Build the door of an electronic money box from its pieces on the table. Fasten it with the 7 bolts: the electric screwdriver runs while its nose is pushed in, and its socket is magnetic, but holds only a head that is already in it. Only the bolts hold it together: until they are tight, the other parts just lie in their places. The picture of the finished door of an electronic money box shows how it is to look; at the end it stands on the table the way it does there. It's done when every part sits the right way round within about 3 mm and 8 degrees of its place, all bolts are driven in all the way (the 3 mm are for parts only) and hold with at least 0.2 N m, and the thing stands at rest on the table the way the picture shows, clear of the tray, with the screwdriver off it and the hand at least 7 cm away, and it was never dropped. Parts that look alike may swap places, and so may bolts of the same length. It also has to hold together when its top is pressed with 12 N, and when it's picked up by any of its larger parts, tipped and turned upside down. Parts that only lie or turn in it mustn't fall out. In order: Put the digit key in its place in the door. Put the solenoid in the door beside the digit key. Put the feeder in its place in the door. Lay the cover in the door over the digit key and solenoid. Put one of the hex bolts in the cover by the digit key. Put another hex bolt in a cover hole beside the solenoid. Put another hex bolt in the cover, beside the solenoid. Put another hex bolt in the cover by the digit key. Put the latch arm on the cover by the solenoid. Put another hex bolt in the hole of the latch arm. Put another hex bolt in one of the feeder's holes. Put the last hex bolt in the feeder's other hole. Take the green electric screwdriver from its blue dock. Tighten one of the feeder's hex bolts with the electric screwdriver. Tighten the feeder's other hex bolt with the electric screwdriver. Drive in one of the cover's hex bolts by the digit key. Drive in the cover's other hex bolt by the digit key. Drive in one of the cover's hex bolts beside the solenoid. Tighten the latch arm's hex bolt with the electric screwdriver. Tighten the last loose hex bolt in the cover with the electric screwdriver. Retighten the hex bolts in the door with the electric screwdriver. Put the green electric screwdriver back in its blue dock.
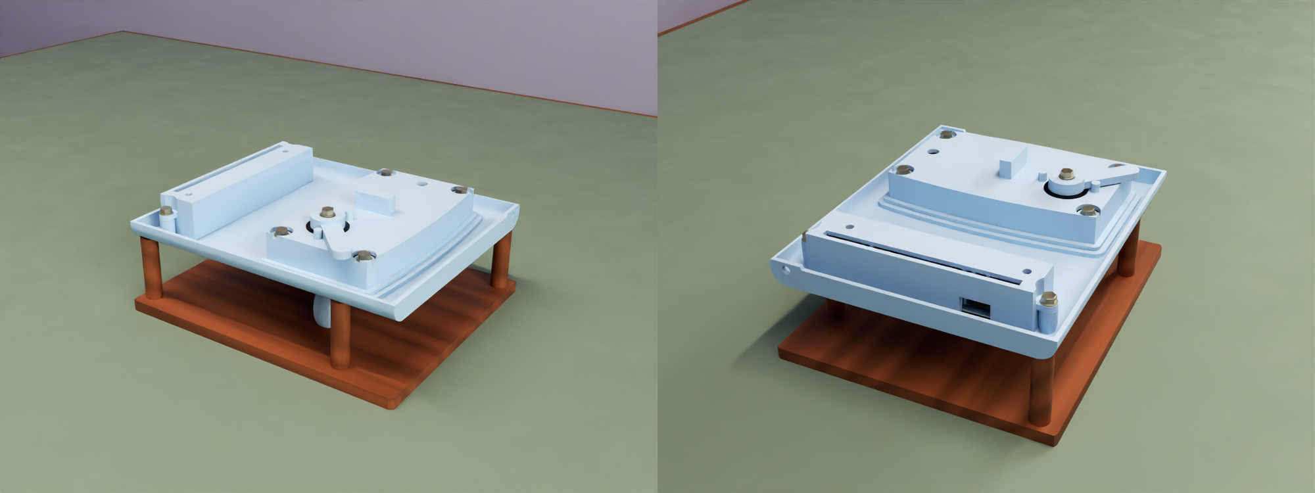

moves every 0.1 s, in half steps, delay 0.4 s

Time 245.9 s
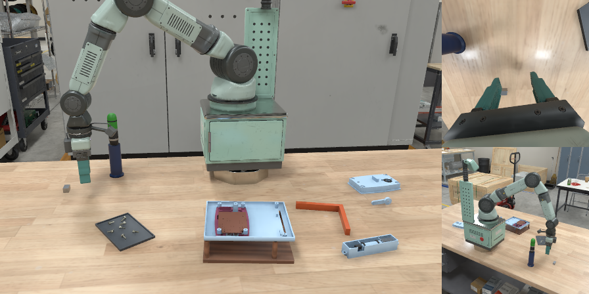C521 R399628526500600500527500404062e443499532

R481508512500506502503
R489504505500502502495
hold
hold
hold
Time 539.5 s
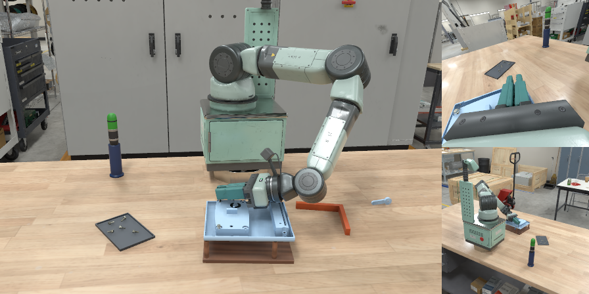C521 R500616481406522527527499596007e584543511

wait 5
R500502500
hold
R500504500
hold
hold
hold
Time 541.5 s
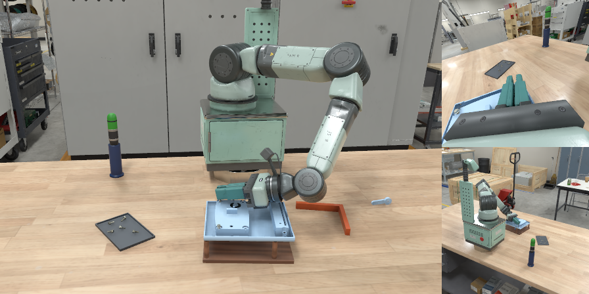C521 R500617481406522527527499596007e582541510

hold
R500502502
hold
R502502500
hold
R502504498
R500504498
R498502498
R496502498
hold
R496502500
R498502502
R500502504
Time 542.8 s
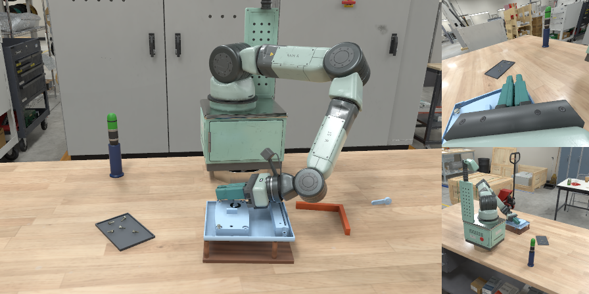C521 R500617481406522527527499596007e582541510

R500502500
hold
R500502500
R500502500
R500504500500498500500
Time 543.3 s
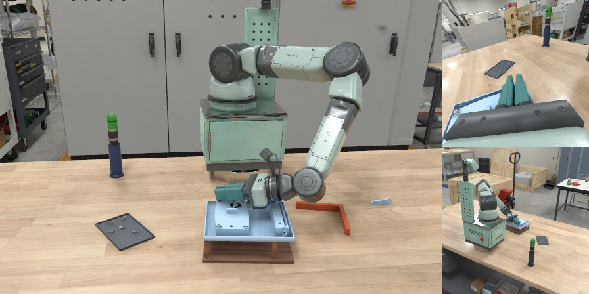C521 R499617481406523526527499596007e582541510

R500504500
R500504500
hold
R500502500
R500502500
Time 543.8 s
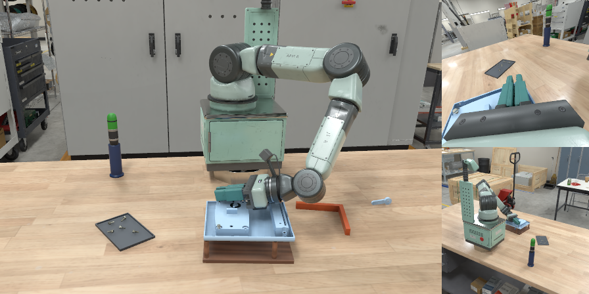C521 R499618481406523526526499596007e582541510

R500504500500500498500
R500504500
R500504500
hold
R500506500
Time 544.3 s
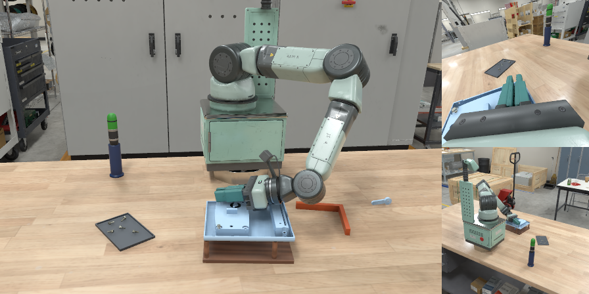C521 R499618481406523526526499597007e582542510

R500504500
hold
hold
R500502500
hold
hold
R500500500500500500500
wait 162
R500500500500500500506
hold
hold
hold
R500498500
R498494500
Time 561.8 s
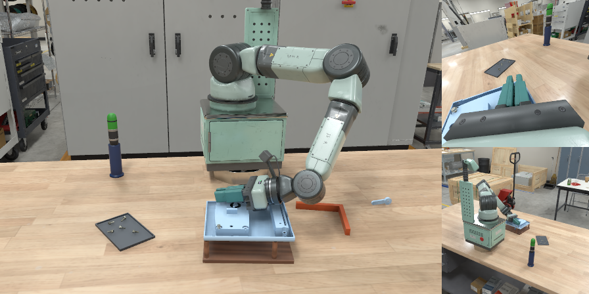C521 R499619481406523526526499596007e582542509

R494488499500500498500
R490484499498498496500
R482480498497498490500
R472478497496496483500
R460478496494496477500
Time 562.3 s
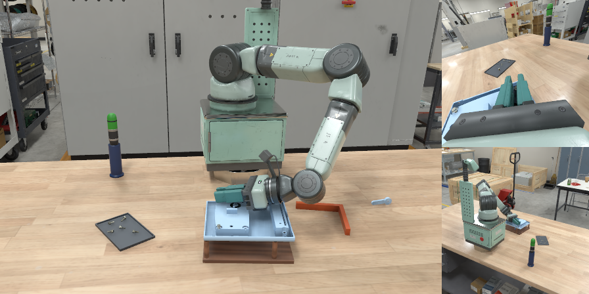C521 R499618481406523526526499596013e582541509

R449484492493494471500
R441488489492492467500
R439494491492492465500
R437496491494492463504
R432500493494492463500
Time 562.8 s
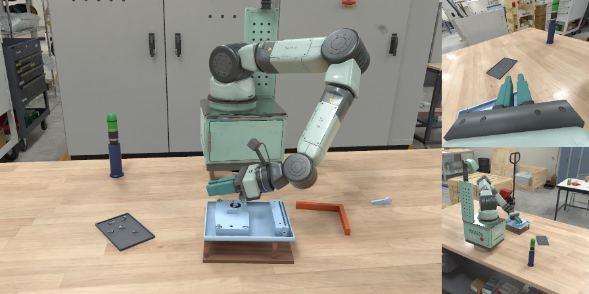C521 R493613480409534523524499597013e579531508

R433504491494492463506
R433512489494492463500
R435520489494492463507
R435526489494492463500
R437534491496492461505
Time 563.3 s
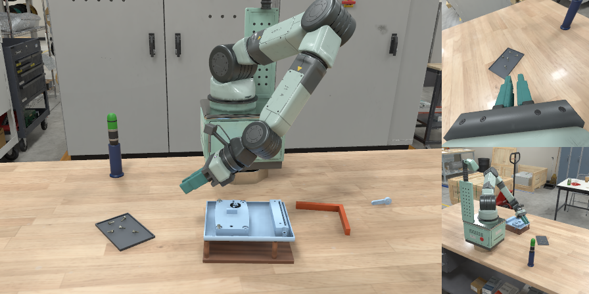C521 R477612478423562514517499599016e563512501

R439544491496492463500
R439554491496492463500
R445562490498492464500
R449558490498494468500
R456550493497494474500
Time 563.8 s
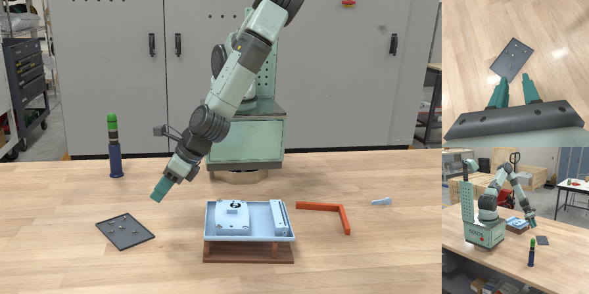C521 R460617475446584506509499600031e530498492

R464542494498496480504
R476530495500496486500
R488518497499498492500
R496508500498500496497
hold
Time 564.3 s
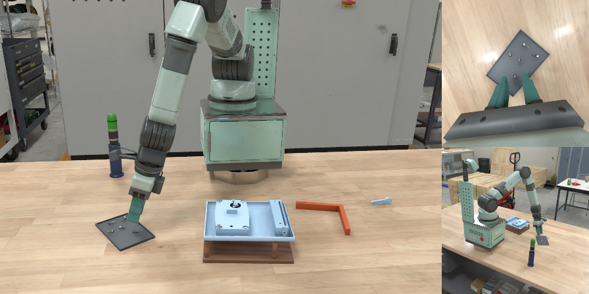C521 R446631473472596501503500600031e486500494

hold
hold
hold
hold
hold
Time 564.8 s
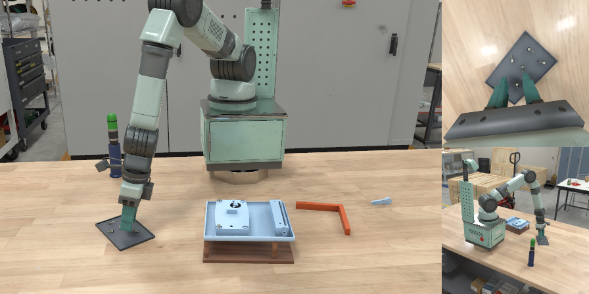C521 R443636472479598500501500600032e475503496

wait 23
R500500500500498500496
R498504500
R498506500500494500493
R498510500500492500492
R500512500500490500493
R500512498500490500494
R500512498500492500500
R498512500
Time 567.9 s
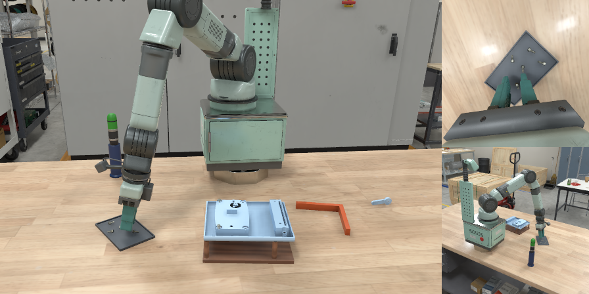C521 R443636472479598500499500600025e475503496

R498510500
R500508500
R502506502
R502504502
R502502500
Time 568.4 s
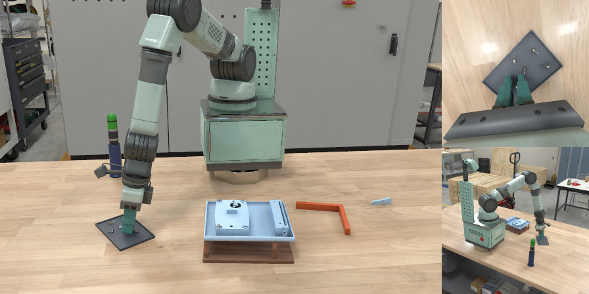C521 R443639472480598498492500600014e474506495

R502504498
R500500500
hold
hold
hold
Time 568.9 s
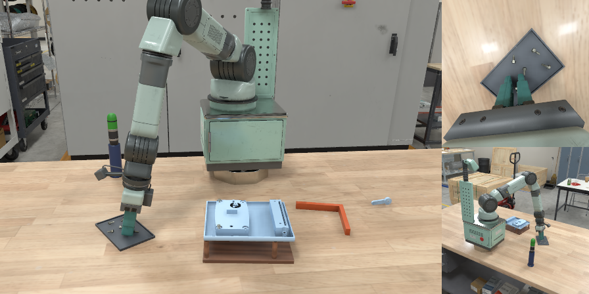C521 R443641472479598498492500600014e475507494

hold
hold
R500500500500500500495
hold
R500500500500500500495
R500500500500500500492
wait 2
R500500500500500500497
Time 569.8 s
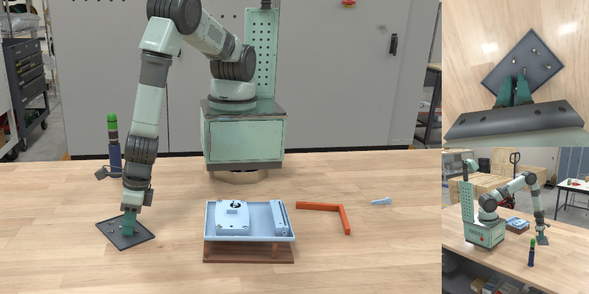C521 R443641472479598498492500600008e474507494

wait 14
Re489500505
hold
Re481500510
R500496498
R500490500
R506480503500498502500
R511466505499496506500
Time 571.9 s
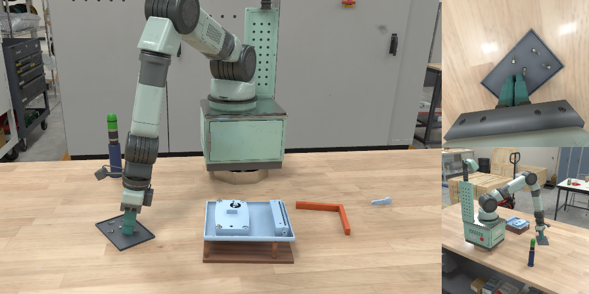C521 R443641472479598498492500600007e472507496

R523454507501494512500
R535446510500492518500
R545446513498488522500
R547450513497488524500
R549454513497488524500
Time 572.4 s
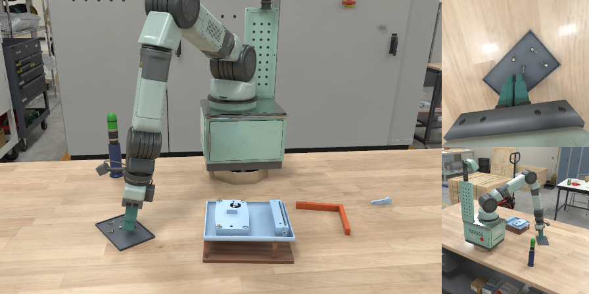C521 R444637473478597498491500600007e475503497

R551456514495488526500
R555456512495486528500
R559458511493484529500
R565462511493482531500
R571464512490482535500
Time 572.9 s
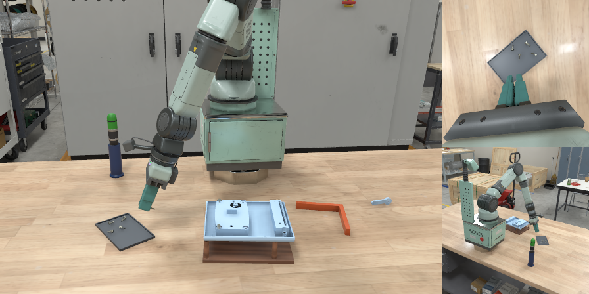C521 R455624476461592493482499598007e513497491

R573472510488482535500
R578478506488482535500
R580484505486482533500
R584488503484482532500
R588494502484480532500
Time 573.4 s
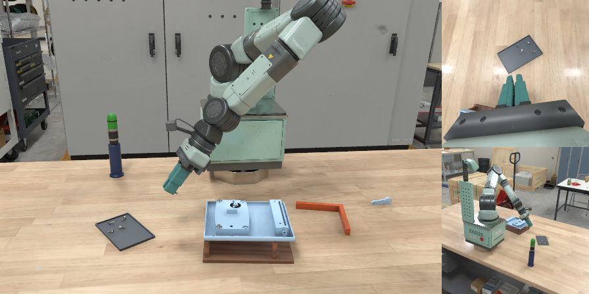C521 R470613479440578481469500595007e563511501

R593498500484480532500
R592498502482482532500
R586496507481482530500
R579498515481482530500
R572502520481482528500
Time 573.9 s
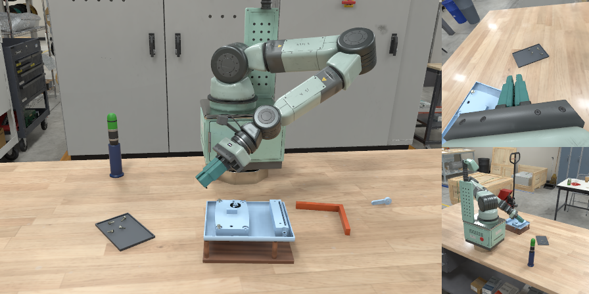C521 R491609480425554461454500589007e597536536

R565506527479482526500
R557508528479484524500
R544506523484486520500
R534502516486490517500
R523502511491492511500
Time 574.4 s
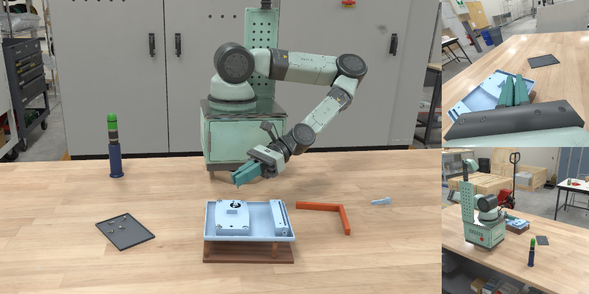C521 R513609483423525442440499580007e603558575

R515504506495496506500
R506502503498498502500
hold
hold
hold
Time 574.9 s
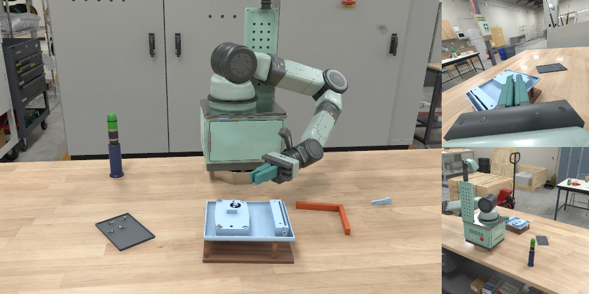C521 R524610488428503431431500572007e595573597

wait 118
R498500498
R493504491
R486506482
R477512471
R470516463
R468518464
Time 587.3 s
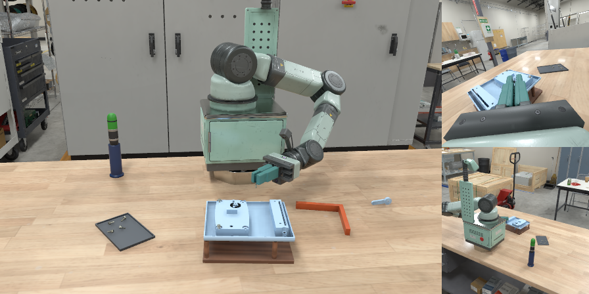C521 R524610488428502431431500572007e595574597

R471518473
R482514484
R491510493
hold
hold
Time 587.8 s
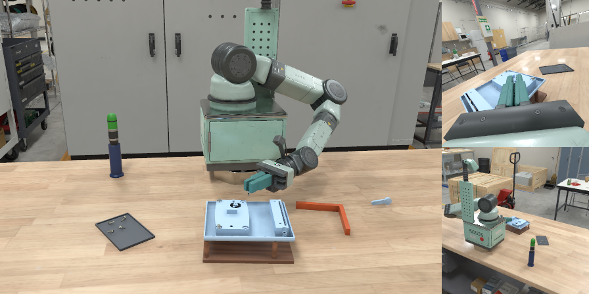C521 R518613481428502431431500572007e595581589

hold
hold
hold
R500500500500500502500
hold
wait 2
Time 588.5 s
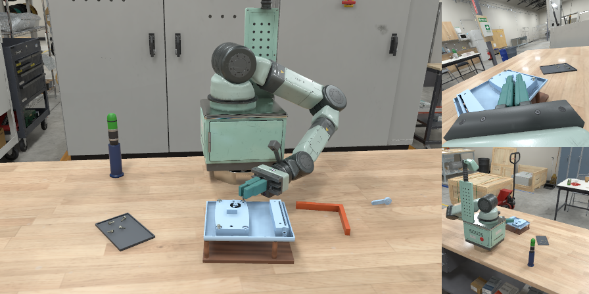C521 R516615479428502431431500572007e594584587

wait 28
R498498500
R498500502
R498504502
R500508500
R500510498
R500510500
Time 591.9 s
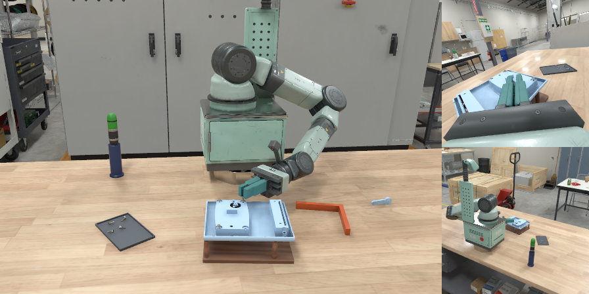C521 R516615479428501431431499572007e594585587

R500500500
hold
hold
hold
hold
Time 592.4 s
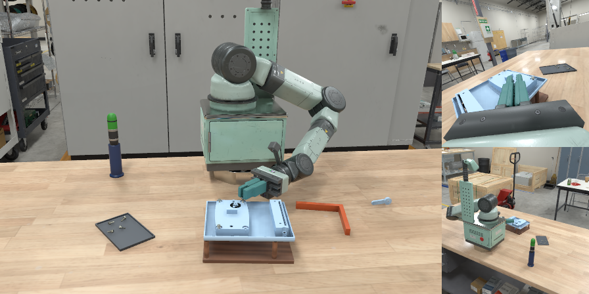C521 R515616479428500431431499572007e593585587

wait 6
R500502500
hold
R500504500
hold
hold
hold
hold
R500504500502500498500
hold
hold
Re505492492
hold
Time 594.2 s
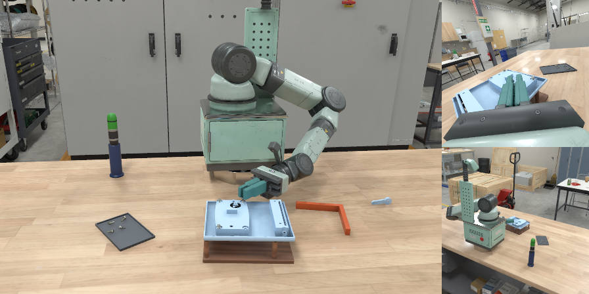C521 R515616479428501431431499572007e593585587

hold
hold
hold
hold
hold
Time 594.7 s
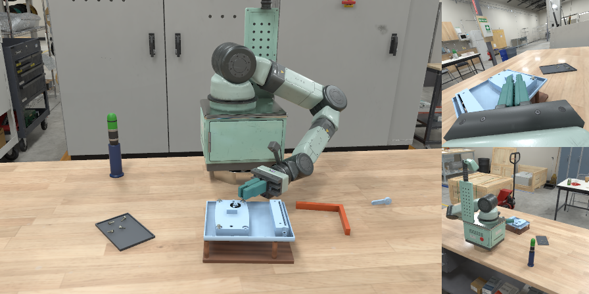C521 R515616479428501431431500572007e594584586

R500504498
R500504500
R498504502
R500502502
R502502502
R504502500
hold
R500502498
R500504500
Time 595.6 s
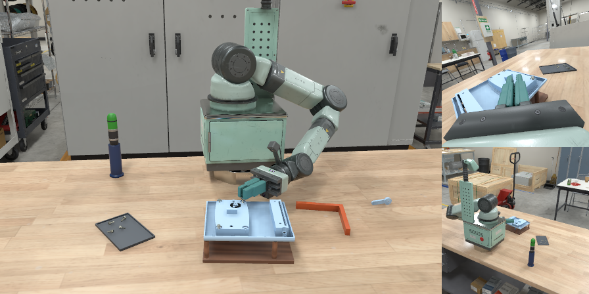C521 R515616479428502431431500572007e594584586

R500504500500502500500
hold
R500502500
R500504500
R500504500
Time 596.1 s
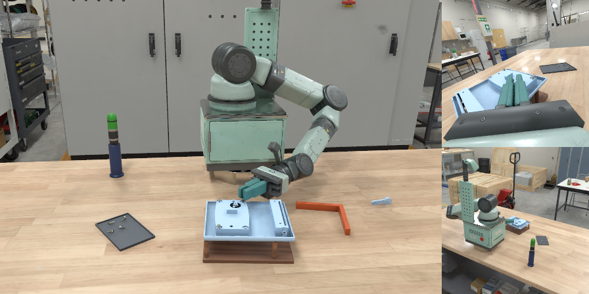C521 R516617479428502431431499572007e594584586

R500504500502500498500
hold
R500502500
R500502500
R500504500
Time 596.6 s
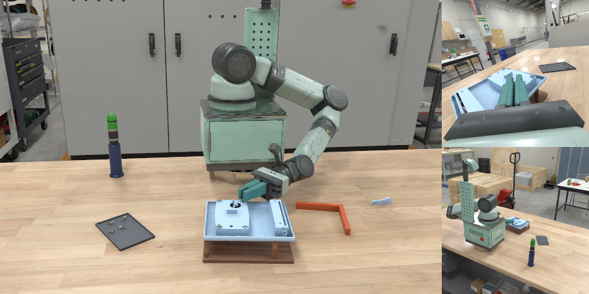C521 R516618479427502431431499573007e594584585

R500504500502502500500
R500506500
hold
R500504500
hold
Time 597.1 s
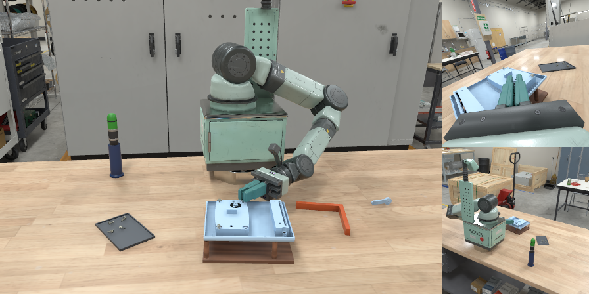C521 R515618479427503431431499573007e594584585

hold
R500502500
R500500500500500500500
hold
hold
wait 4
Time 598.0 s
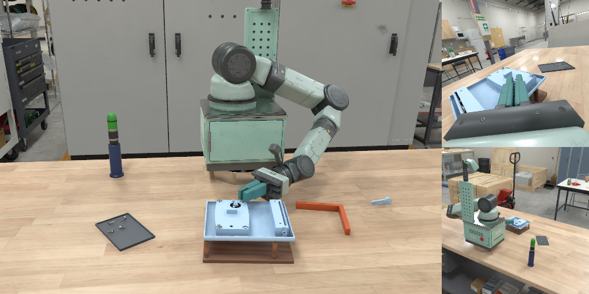C521 R515618479427503432432498573007e595583584

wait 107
R500500500500500500506
hold
hold
hold
R500498500
R500494500
R494490499500502500500
R486484496502504498500
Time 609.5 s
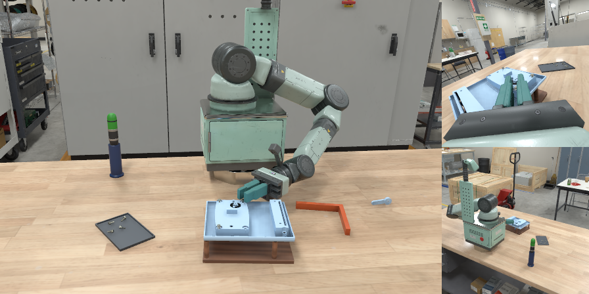C521 R515618479427503432432498573013e595583584

R472480495505508494500
R456478495507512491500
R436480495509518487500
R420482493512524485500
R410484494512528483500
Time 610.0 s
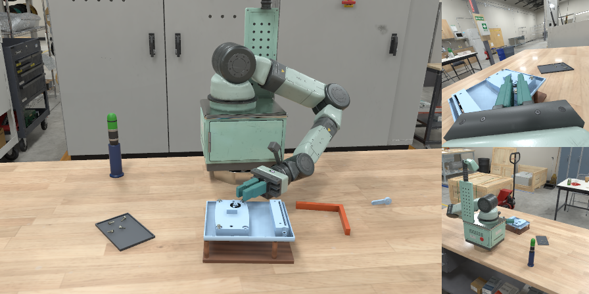C521 R514616479426504433433498574013e596582583

R406486494512528479500
R404488494510530479505
R402496493510530479500
R402506495509530477507
R405514500507528477500
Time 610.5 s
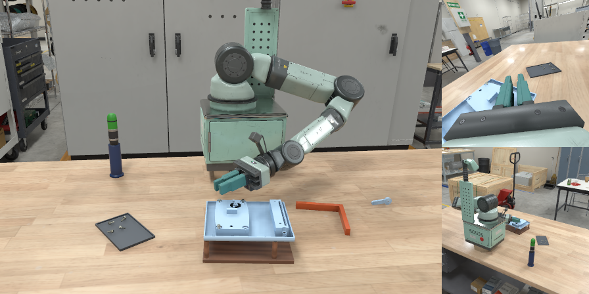C521 R497611478417518448447499585013e600571561

R404522498507530477507
R407530490507528477500
R407538488505528476504
R413544488502528478500
R420548491500526478500
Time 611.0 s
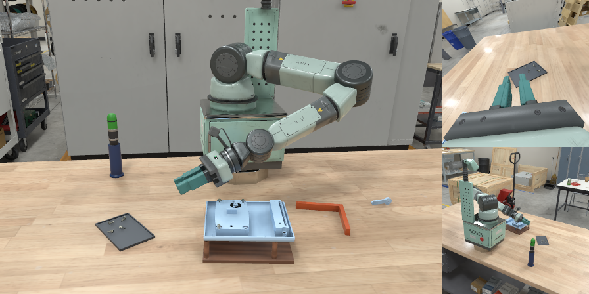C521 R472611476412539473471499596020e591553522

R420550493500526478500
R430548494500522482500
R442542494500518486500
R458534493499514488504
R470524495499510492500
